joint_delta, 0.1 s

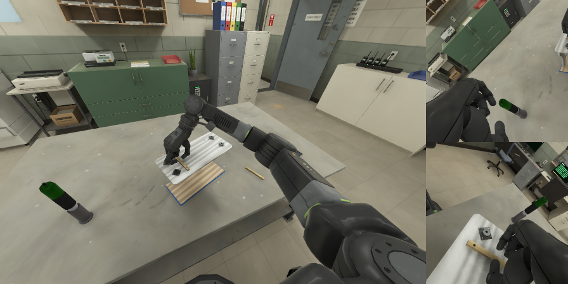R joints 75 27 -58 76 102 -91 -61, 502 -83 961, 0 0 -100, -30 95 0, 8, tips 18 30 107, 18 64 108, 6 44 74, -10 40 66, -21 39 59. L joints 130 73 -92 119 94 -83 36, 406 290 1152, 0 0 -100, -98 21 0, 17, tips 17 -25 107, 17 -69 108, 6 -43 74, -10 -41 66, -21 -39 59. Torso joints 276. Base. Head -24 36. Camera 99 -35 1377, 70 -33 -63, -41 -91 2

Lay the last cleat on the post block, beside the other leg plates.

R513498505500505489510505t500497500i500503500m500500500r500500500l499500500 L500500500500500500500499t500500500i500500500m500499499r500500499l500500500 E501500
